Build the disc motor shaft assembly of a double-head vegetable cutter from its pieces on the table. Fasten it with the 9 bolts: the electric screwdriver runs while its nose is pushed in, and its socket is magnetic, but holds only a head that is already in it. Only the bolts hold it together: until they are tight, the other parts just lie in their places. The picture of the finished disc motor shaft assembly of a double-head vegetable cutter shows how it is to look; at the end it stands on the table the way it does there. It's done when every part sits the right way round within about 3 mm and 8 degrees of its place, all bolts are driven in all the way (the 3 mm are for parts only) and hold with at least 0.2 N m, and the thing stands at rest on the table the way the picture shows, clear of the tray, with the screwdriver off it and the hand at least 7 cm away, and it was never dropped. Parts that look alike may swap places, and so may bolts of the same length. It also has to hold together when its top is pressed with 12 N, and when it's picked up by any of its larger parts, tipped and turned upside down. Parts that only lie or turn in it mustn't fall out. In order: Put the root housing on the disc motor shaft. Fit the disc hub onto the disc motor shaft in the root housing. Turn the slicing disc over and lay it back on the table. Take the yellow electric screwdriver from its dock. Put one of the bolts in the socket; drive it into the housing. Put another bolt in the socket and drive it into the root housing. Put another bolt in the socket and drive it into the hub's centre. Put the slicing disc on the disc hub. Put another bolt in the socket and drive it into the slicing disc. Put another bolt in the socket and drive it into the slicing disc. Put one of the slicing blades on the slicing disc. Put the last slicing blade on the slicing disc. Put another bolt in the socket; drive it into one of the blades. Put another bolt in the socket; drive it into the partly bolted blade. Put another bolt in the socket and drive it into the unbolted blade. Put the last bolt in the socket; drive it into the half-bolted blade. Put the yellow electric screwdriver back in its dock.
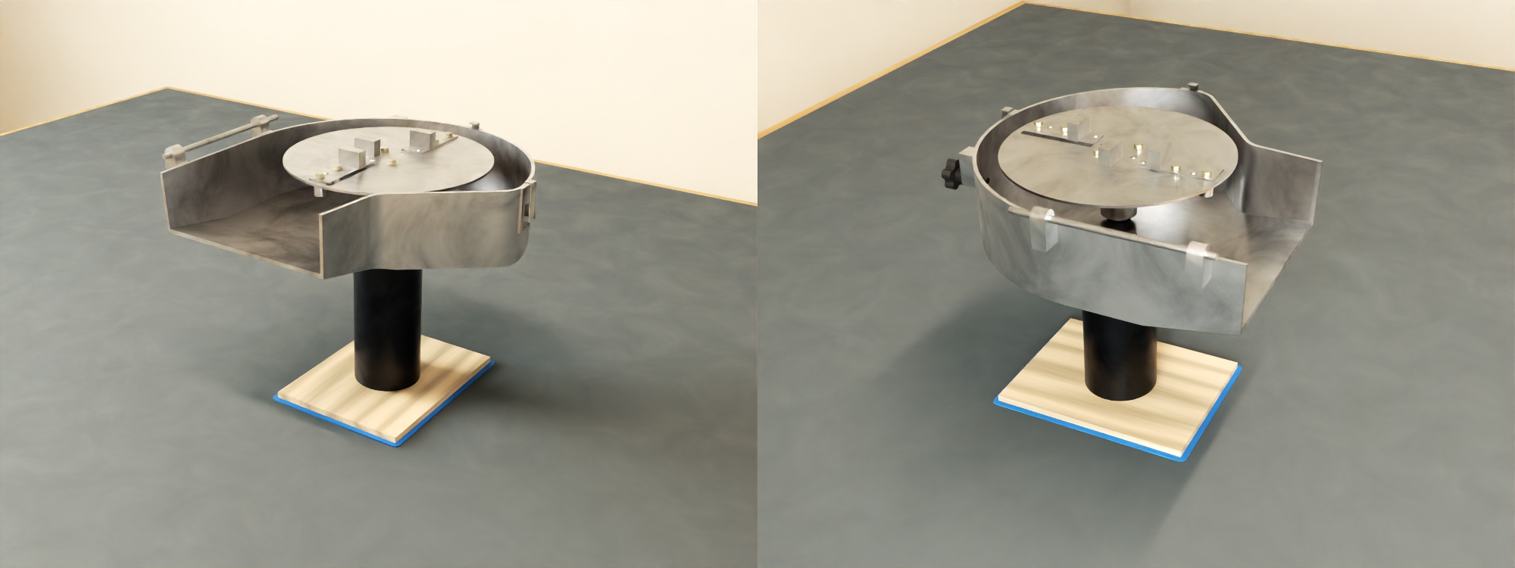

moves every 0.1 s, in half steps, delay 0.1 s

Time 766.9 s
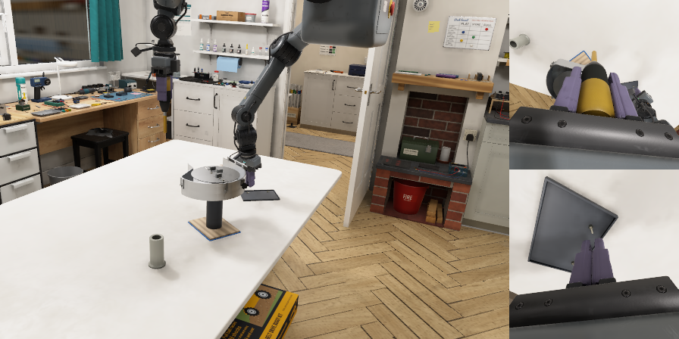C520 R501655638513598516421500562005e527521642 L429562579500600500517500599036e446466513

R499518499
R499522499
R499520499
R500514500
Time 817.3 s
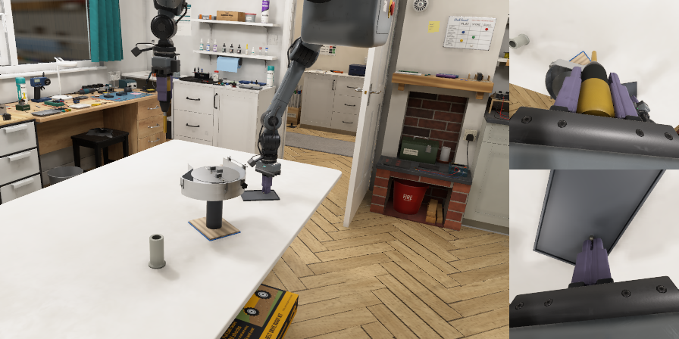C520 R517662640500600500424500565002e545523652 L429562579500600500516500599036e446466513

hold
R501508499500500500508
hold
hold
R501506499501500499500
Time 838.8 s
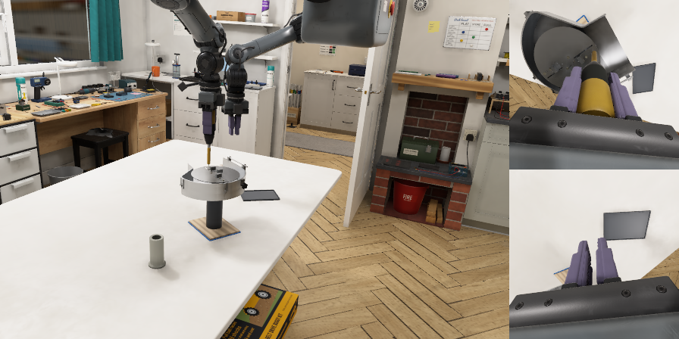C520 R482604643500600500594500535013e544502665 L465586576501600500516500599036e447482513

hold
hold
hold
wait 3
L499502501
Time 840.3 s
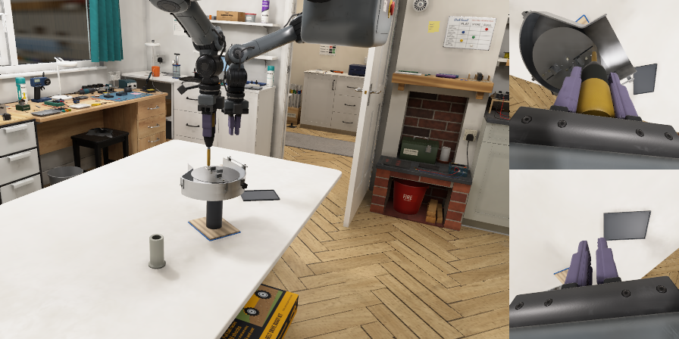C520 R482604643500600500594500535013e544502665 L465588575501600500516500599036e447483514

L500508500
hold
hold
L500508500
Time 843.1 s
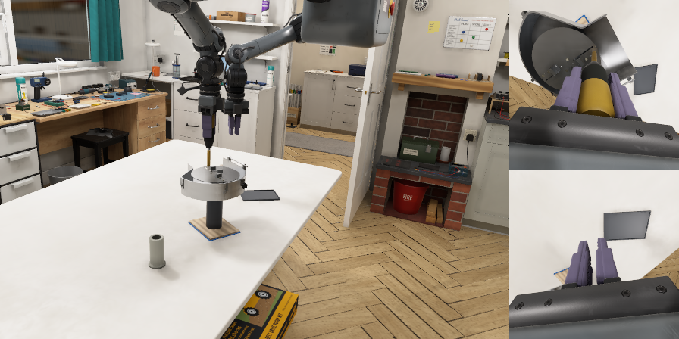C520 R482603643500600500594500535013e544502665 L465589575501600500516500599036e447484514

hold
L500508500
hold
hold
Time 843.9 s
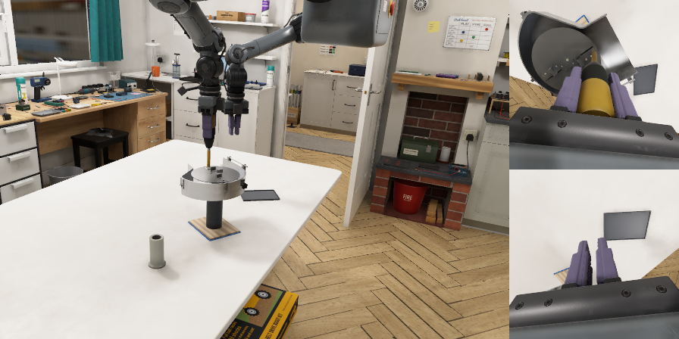C520 R482603643500600500594500535013e544502665 L465589575501600500516500599036e447484514

hold
hold
hold
hold
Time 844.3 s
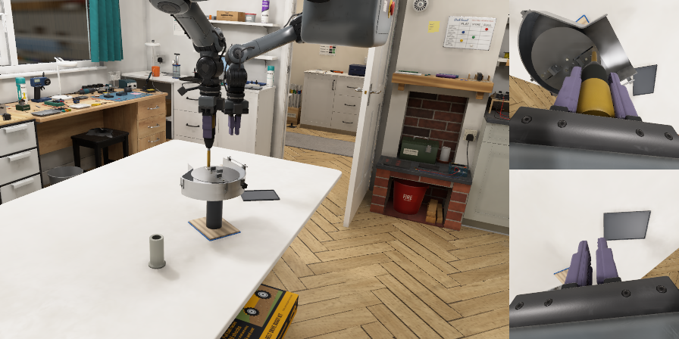C520 R482603643500600500594500535013e544502665 L465589575501600500515500599036e447484514

hold
hold
hold
hold
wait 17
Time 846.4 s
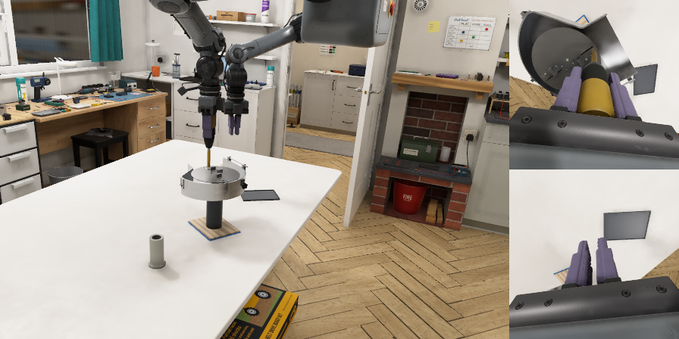C520 R482603643500600500594500535013e544502665 L465589575501600500516500599036e447484514

hold
hold
hold
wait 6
L497504500
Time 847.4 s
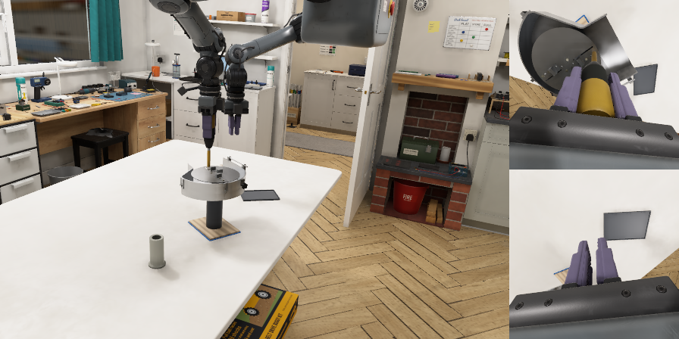C520 R482603643500600500594500535013e544502665 L465589575501600500516500599036e447484514

L497496500
L499482499
L499466499
L496452493
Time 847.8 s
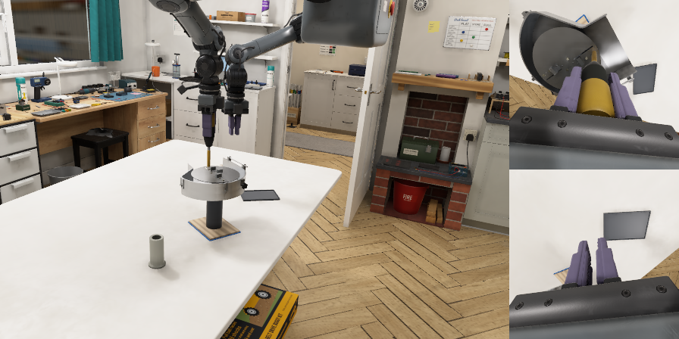C520 R483604643500600500594500535013e544502665 L465587575501600501516499599036e447483513

L491450481
R500500500 L488458463
L481472442
L473484425e477478429
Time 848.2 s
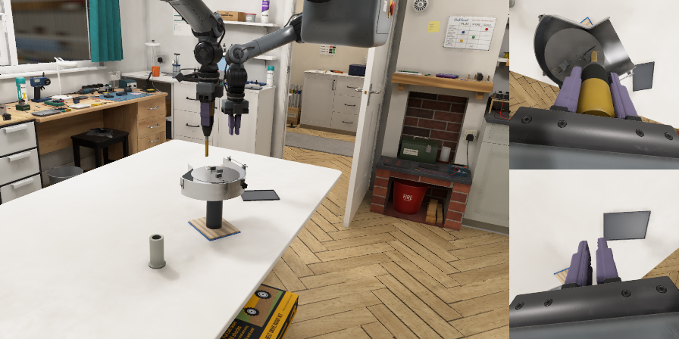C520 R482603643500600500594500535013e544502665 L464577571500600501516499599036e443477507

L468492413
L468496410
L468500408
L468504408
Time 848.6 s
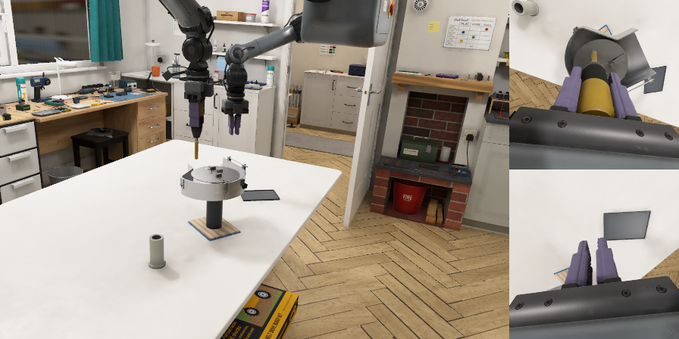C520 R482603643499600500594500535013e544501665 L457575552501600501516499599036e439473489

L470508409
L471516413e504496421
L472530418
L472542423
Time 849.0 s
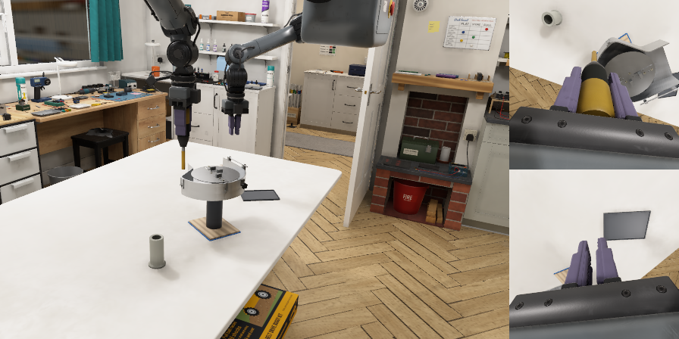C520 R482603643500600500594500535013e544502665 L450578532501600501516499599036e439472469

L474552426
L474556429499500501500
L476558428
L477558432e515520460
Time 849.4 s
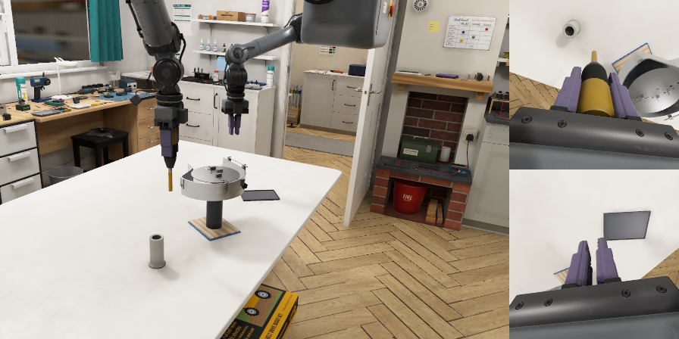C520 R482603643500600500594500535013e544502665 L444589515501600500516500599036e442477455

L479558441e518528463
L483552454
L488544468
L492534483
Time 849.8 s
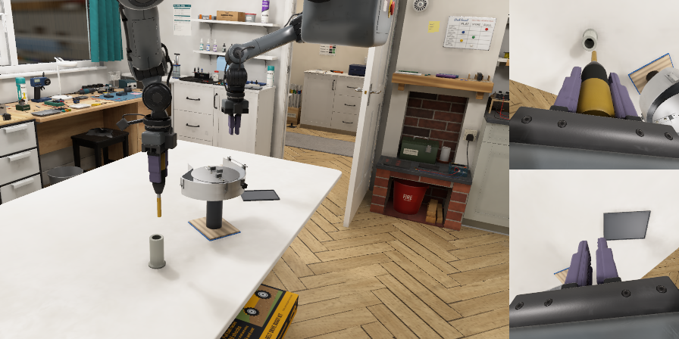C520 R482603643500600500594500535013e544501665 L440602502500600500516500599036e445483447

L497522494
L499512501
hold
L500498500
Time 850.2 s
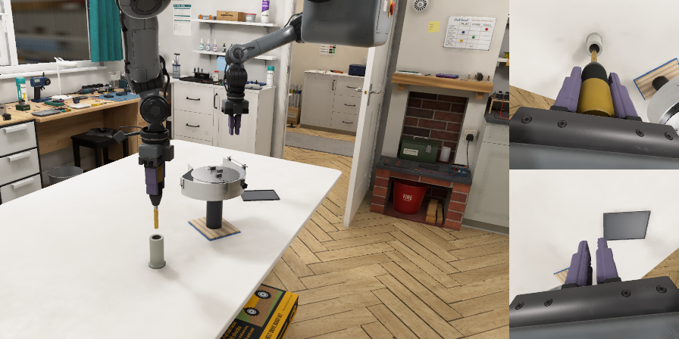C520 R483603643500600500594500535013e544501665 L439608500500600500516500599036e446486447

hold
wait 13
L500500500
L500508500
L500518500
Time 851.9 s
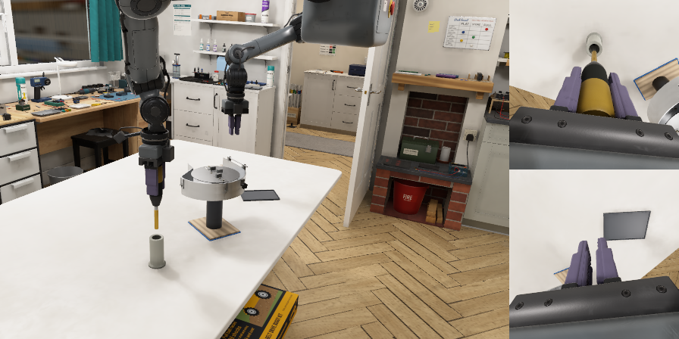C520 R482603643500600500594500535013e544501665 L439609500500600500516500599036e446487447

L500530500
L500542500
L500554500
L501560499
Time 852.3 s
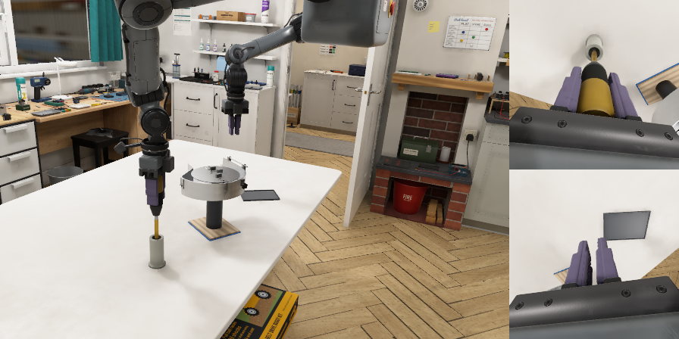C520 R482603643500600500594500535013e544501665 L439617500500600500516500599036e446491450

L501560499
L500554500
L499540501
L499528501
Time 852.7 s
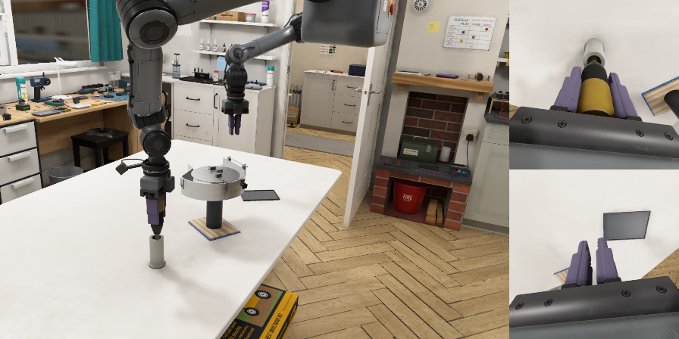C520 R483603643500600500594500535013e544501665 L439630500500600500516500599036e447500455

L499516501
L500510500e504514496
L500506500
L501504499
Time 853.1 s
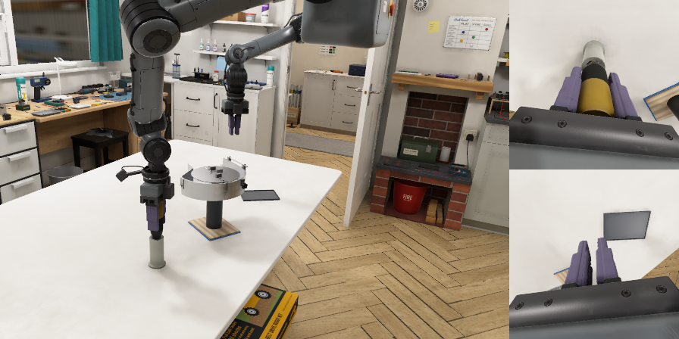C520 R482604643500600500594500535013e544502665 L439634500500600500516500599036e448504457

L500502500e506506495
hold
L501502501
hold
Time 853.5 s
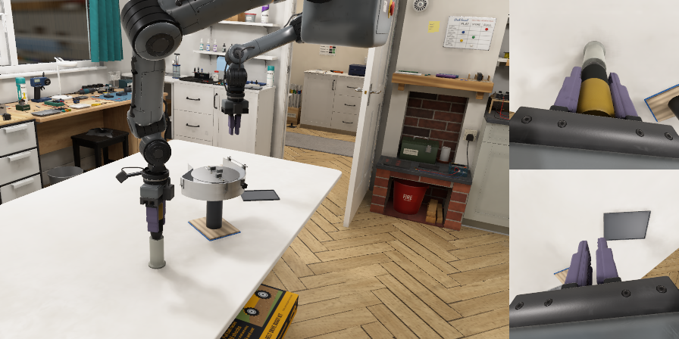C520 R482603643500600500594500535013e544502665 L439635500500600500516500599036e449505456

hold
hold
hold
L501502501501500499522
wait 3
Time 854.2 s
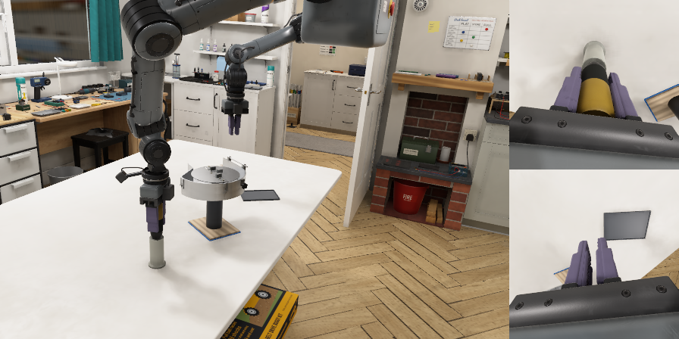C520 R482603643500600500594500535013e544502665 L439635500500600500516500599036e449505456

hold
hold
hold
hold
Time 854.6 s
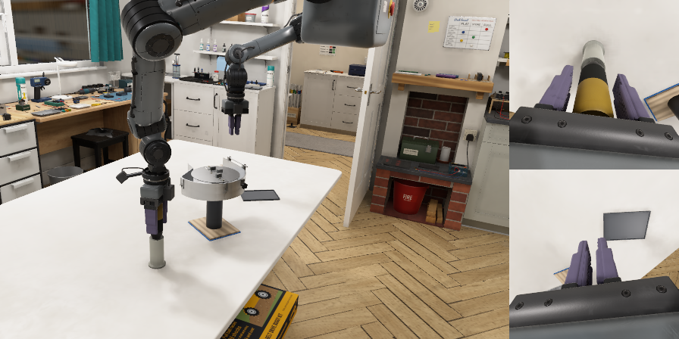C520 R483603643500600500594500535013e544502665 L439635500501600500516500599058e449505456

hold
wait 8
L500496500
L500490500
L500480500
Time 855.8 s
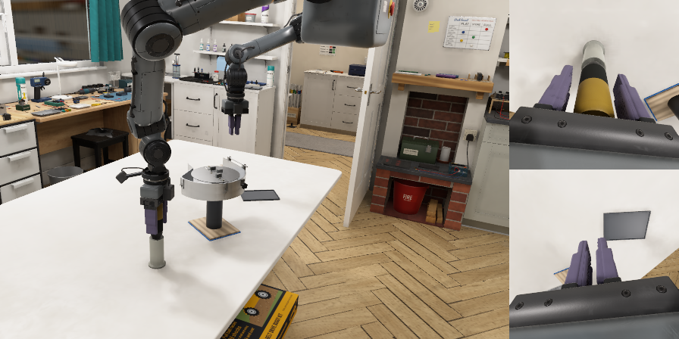C520 R482603643500600500594500535013e544502665 L439635500501600500516500599058e449505456

L500466500
L500454500
L500444500
L500438500
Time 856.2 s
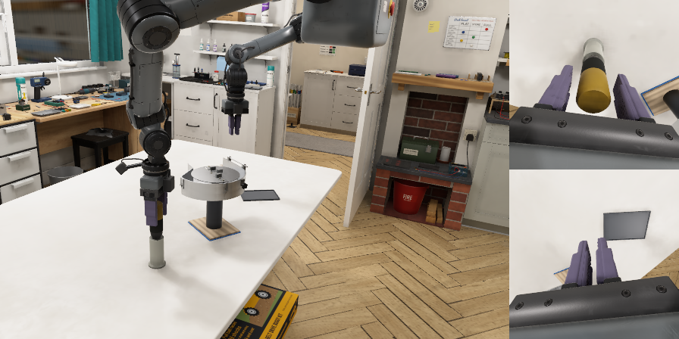C520 R482603643500600500594500535013e544502665 L439627500500600500516500599058e448501452

L500436500
L500442500
L500452500
L501464501
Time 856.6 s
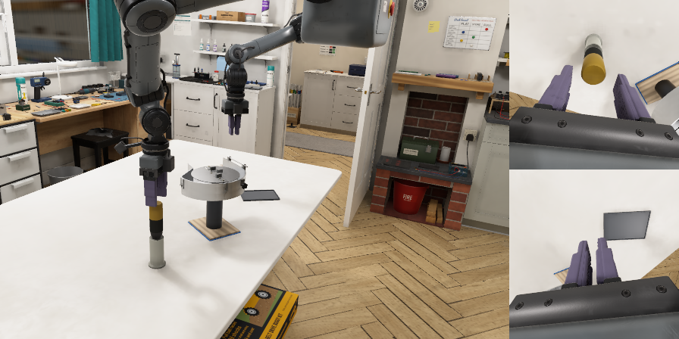C520 R482603643500600500594500535013e544502665 L439614500500600500516500599058e448493446

L500476500e497482497
L499486501
L499494501
hold
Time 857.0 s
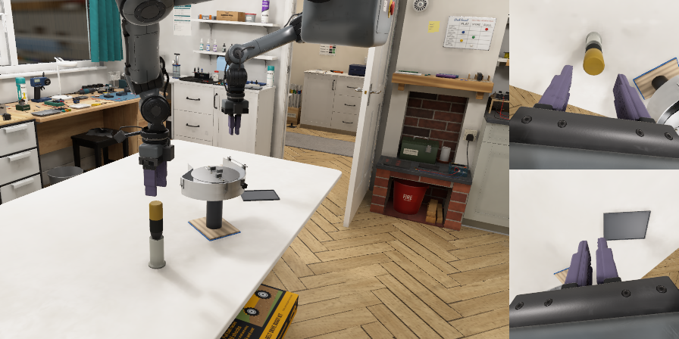C520 R482603643500600500594500535013e544501665 L439607500500600500516500599058e447489445

hold
hold
hold
hold
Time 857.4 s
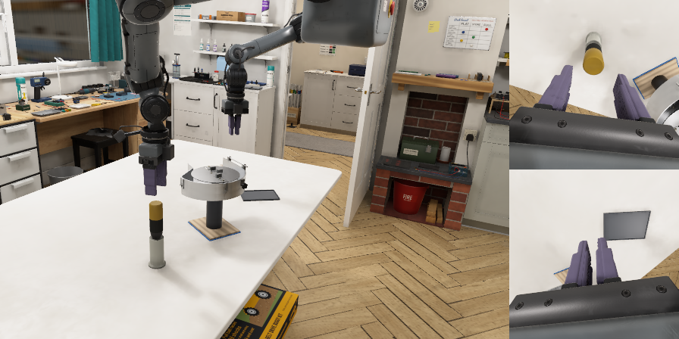C520 R482603643500600500594500535013e544501665 L439607500501600500516500599058e447489445

hold
hold
hold
hold
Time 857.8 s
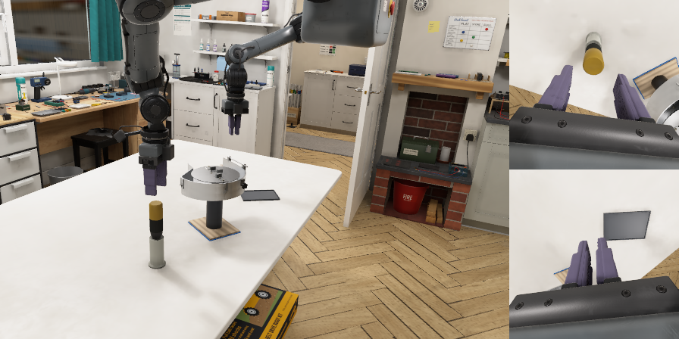C520 R482603643500600500594500535013e544501665 L439607500501600500516500599058e447489445

done
